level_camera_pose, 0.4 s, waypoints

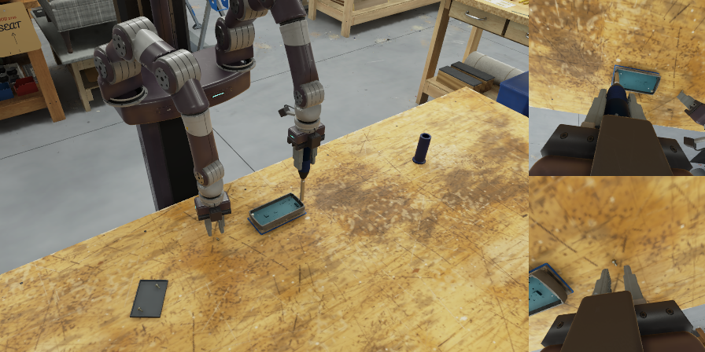R -151 971 900, 0 100 0, -95 0 -31, 26. L 113 799 1006, 0 100 0, -84 0 -54, 37. Base. Camera 1767, 0 65 76, 100 0 0
R462743475500600500405500469026 L528700501500600500416500446037 B500500500

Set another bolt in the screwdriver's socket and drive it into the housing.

R462744475499600501412500453026 L528700501500600500416500446027
